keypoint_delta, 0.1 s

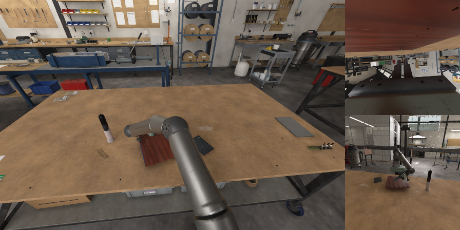R -82 608 679, 71 39 59, -64 1 77, 6. Base. Camera 1453, 0 60 80, 100 0 0

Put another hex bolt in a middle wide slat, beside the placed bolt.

R497522499494494511501494501 B500500500
